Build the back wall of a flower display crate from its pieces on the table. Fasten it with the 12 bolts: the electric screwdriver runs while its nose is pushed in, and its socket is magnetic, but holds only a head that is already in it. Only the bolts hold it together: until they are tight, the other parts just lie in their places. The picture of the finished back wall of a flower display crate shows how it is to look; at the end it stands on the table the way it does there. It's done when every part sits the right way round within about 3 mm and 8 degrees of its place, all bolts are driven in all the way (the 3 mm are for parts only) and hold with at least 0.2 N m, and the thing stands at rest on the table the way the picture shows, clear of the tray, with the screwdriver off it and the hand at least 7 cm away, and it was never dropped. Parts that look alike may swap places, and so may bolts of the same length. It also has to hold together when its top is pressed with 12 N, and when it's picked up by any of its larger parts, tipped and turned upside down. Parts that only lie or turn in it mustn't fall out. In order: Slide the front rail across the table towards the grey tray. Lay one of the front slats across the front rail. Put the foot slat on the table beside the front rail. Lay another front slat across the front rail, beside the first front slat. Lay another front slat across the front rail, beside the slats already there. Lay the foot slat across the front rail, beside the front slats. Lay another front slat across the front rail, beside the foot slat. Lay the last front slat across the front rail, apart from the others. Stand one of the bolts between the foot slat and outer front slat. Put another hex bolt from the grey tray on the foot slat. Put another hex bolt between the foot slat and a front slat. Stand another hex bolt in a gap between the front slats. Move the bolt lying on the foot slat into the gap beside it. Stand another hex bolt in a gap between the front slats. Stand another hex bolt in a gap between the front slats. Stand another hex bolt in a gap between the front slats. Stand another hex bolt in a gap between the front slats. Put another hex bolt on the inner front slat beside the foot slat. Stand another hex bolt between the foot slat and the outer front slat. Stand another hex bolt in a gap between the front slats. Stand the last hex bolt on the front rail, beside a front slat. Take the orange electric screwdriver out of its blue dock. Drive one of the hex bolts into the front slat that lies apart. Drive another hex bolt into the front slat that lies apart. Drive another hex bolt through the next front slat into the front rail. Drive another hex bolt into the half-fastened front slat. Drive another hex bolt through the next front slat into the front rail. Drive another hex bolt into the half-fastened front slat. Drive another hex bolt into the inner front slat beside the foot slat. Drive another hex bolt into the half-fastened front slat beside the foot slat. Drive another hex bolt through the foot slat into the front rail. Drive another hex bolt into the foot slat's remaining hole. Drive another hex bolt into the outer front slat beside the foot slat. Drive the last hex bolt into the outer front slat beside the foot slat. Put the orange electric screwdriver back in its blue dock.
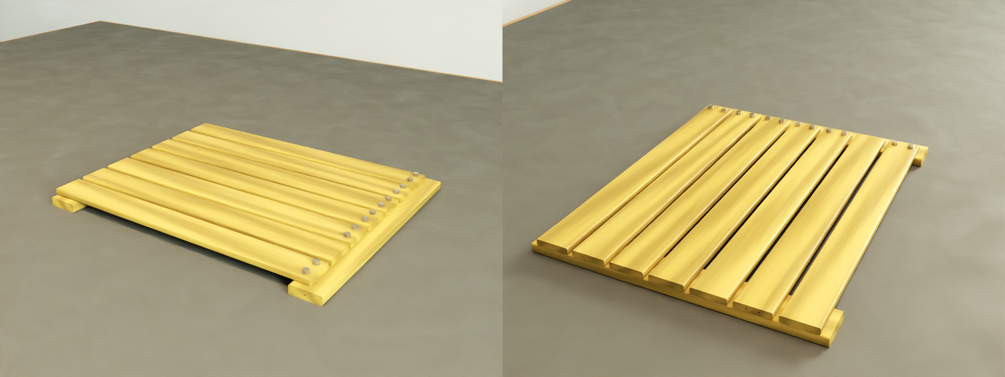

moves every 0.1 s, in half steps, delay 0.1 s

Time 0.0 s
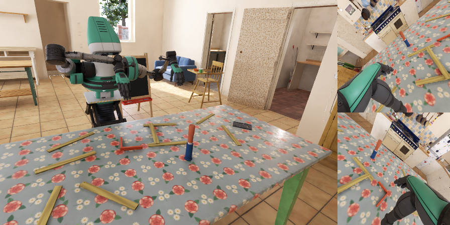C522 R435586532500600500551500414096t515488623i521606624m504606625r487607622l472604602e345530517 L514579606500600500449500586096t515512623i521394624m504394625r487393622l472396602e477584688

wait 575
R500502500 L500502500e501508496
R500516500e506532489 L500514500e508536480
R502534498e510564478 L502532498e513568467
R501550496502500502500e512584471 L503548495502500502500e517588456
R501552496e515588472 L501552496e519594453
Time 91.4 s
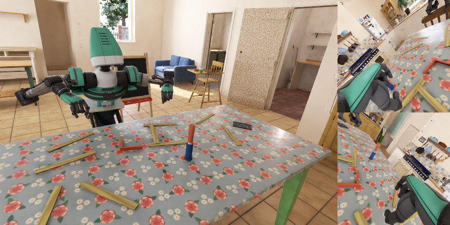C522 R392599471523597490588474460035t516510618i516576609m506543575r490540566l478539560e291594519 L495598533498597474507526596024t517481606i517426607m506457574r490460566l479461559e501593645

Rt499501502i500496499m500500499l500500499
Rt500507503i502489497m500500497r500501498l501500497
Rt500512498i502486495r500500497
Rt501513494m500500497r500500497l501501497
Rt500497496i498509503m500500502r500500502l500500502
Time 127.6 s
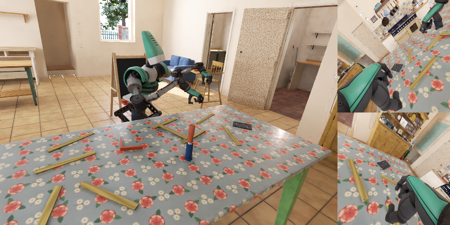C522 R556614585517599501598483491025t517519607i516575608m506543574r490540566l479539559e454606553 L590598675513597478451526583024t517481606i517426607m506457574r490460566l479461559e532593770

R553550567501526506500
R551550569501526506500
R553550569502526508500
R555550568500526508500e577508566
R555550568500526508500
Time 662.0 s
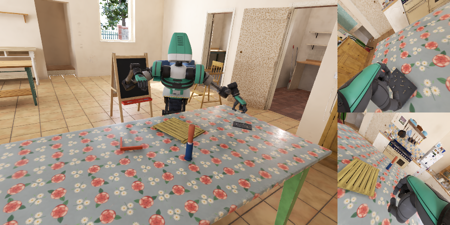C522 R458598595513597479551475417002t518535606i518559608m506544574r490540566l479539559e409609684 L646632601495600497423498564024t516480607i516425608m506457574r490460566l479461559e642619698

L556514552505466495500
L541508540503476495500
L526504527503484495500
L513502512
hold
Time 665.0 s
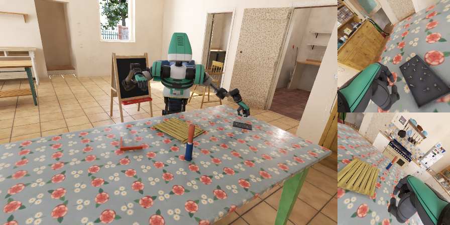C522 R458598595513597479551475417002t518535606i518559608m506544574r490540566l479539559e409609684 L663647616500600500406500534002t518466606i518441608m506457573r490460566l479461559e639625707

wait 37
L502500500
L503502495498504500500
L504504489495510503500
L507508484493514506500
L512512477489518506500
L512516471487522507500
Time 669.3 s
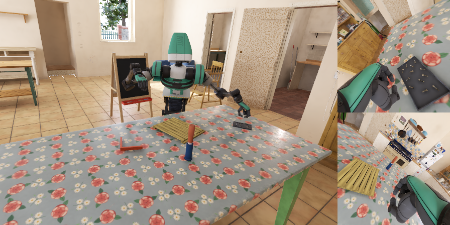C522 R458598595513597479551475417002t518535606i518559608m506544574r490540566l479539559e409609684 L664648614498600497408499540002t518466606i518441608m506457574r490460566l479461559e638625707

L514518468485526507500
L516518468485526507500
L514516470485524507500
L511512475487520507500
L506508482491516506500
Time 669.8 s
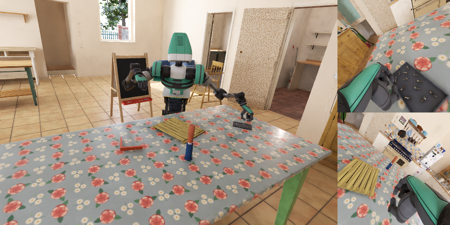C522 R458598595513597479551475417002t518535606i518559608m506544574r490540566l479539559e409609684 L667653605489599487420499560002t518466606i518441608m506457574r490460566l479461559e637627708

L504506489495510503500e504496501
L503502493496506501500
hold
hold
hold
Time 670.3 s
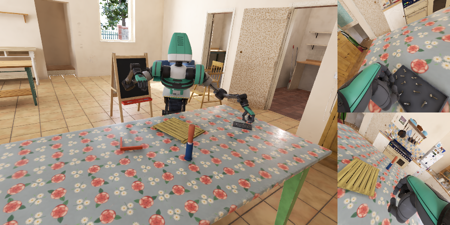C522 R458598595513597479551475417002t518535606i518559608m506544574r490540566l479539559e409609684 L668654602485597483426500567002t518466606i518441608m506457574r490460566l479461559e637627708

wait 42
L500500500
L495504495
L487506488
L482512483
L481516479
L487518484
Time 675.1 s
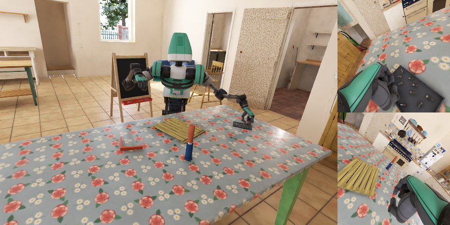C522 R458598595513597479551475417002t518535606i518559608m506544574r490540566l479539559e409609684 L666656600485597483426500567002t518466606i518441608m506457574r490460566l479461559e637627706

L492518491
L498516498
L500512500
hold
hold
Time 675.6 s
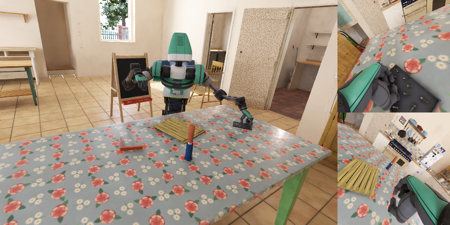C522 R458598595513597479551475417002t518535606i518559608m506544574r490540566l479539559e409609684 L664660598485597483425500567002t518466606i518441608m506457574r490460566l479461559e636628705

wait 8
L500502500i500501500
Lt500497499i500503499m500500499r500500499
Lt500495498i501505498m500500497r500500497l500500498
Lt500494497i501506497
Lm500500497r500500497l501500497
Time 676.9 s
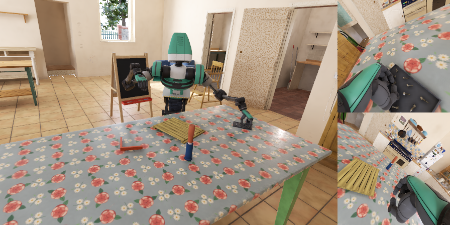C522 R458598595513597479551475417002t518535606i518559608m506544574r490540566l479539559e409609684 L664661598485597483425500567000t518464606i518442607m506457573r490460565l479461559e636628705

Lt500497499m500500497r500500497
L500500500i500502500m500500497l501499497
Lt500497500m500500497r500500497
Li500503499m500500497l500500498
L500502500m500500497r500499497l500500498
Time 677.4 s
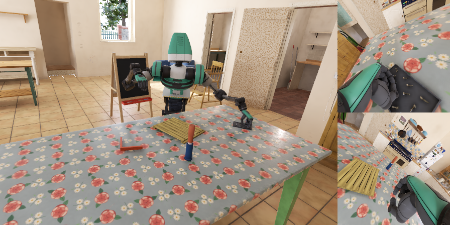C522 R458598595513597479551475417002t518535606i518559608m506544574r490540566l479539559e409609684 L664661598485597483425500567000t518460604i519446606m507457568r490460560l480460555e636628705

Lt500499500i500502500m500500497
Li500501500m500499499l500499499
Lt500498499i500502499r499498500
Lt501496498i501504498m500499500r499498500l500499500
Lm500499499r499499499l500499499
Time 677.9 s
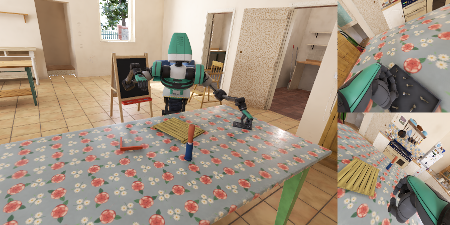C522 R458598595513597479551475417002t518535606i518559608m506544574r490540566l479539559e409609684 L664661598485597483425500567000t518460605i519446607m507456565r490459558l479460552e636628705

Lr500499498
Ll500499499
Lm500500499
hold
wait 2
Le468534484
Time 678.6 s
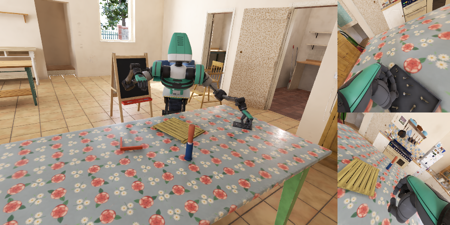C522 R458598595513597479551475417002t518535606i518559608m506544574r490540566l479539559e409609684 L664661598485597483425500567000t518460605i519447606m507455563r490457556l478458551e636628705

hold
hold
L500502500
hold
hold
hold
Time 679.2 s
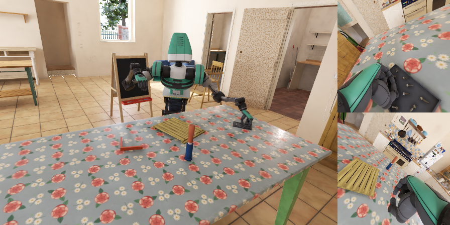C522 R458598595513597479551475417002t518535606i518559608m506544574r490540566l479539559e409609684 L664661598485597483425500567000t518460605i519447606m507455563r490457556l478458551e632633703

L500500500
L500498500
L500492500
L498484500t500495498
L494474499i500504498
L487468497
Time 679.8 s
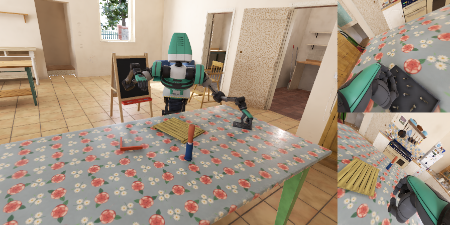C522 R458598595513597479551475417002t518535606i518559608m506544574r490540566l479539559e409609684 L664659598485597483425500567000t518459605i519446607m507455563r490457556l478458551e632632703

L478468494i501505498
L472470492
L463472489500502500500i501505497
L456476487500506502500
L452484486500512502500
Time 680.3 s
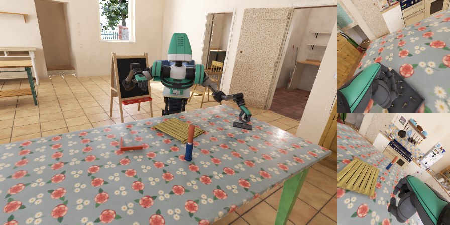C522 R458598595513597479551475417002t518535606i518559608m506544574r490540566l479539559e409609684 L656651595485597483426500567000t518460605i519447607m507455563r490457556l478458551e632631701

L449490482500516502500
L449494482499520504500
L449500482499524504500
L449502482499526504500
L449502482501526504500
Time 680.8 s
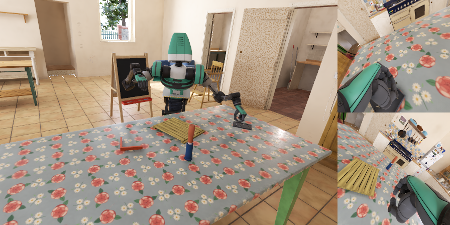C522 R458598595513597479551475417002t518535606i518559608m506544574r490540566l479539559e409609684 L644649591481597486437499578000t518460605i519447607m507455563r490457556l478458551e632631697

L449502482501526504500
L449500480499526504500
L447500481499526504500
L447502482499526504500
L447502482499526504500
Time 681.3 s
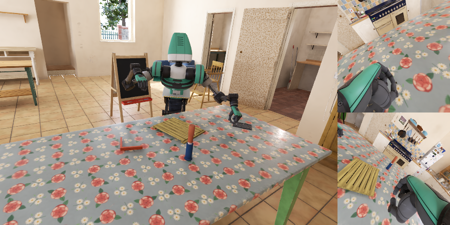C522 R458598595513597479551475417002t518535606i518559608m506544574r490540566l479539559e409609684 L630650586475596492458497591000t518460605i519447607m507455563r490457556l478458551e631631693

L447502481499526504500
L447502481499526504500
L449502480499526504500
L449500480499526504500
L447500482501526504500
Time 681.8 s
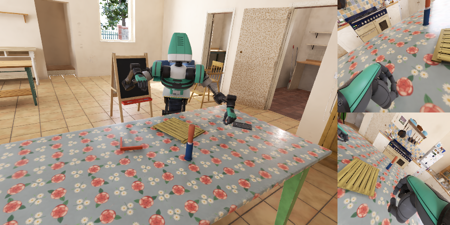C522 R458598595513597479551475417002t518535606i518559608m506544574r490540566l479539559e409609684 L614651581470595499484496599000t518460605i519447607m507455563r490457556l478458551e629631686

L447500482501526504500
L447500482499526504500
L447500482499526504500
L445502483499526504500
L445502481499526504500
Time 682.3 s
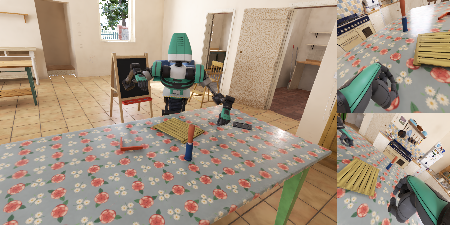C522 R458598595513597479551475417002t518535606i518559608m506544574r490540566l479539559e409609684 L600651576467594507508496600000t518460605i519447607m507455563r490457556l478458551e625630678

L447502481499526504500
L447502481499526504500
L449502480499526504500
L447500481499526504500
L447502481500524502500
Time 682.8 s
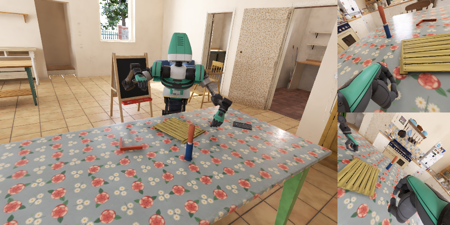C522 R458598595513597479551475417002t518535606i518559608m506544574r490540566l479539559e409609684 L585652571466593515533497594000t518460605i519447607m507455563r490457556l478458551e618629668

L447504482500524502500
L447504482499526504500
L447502482499526504500
L449500482499526504500
L454500483498524502500
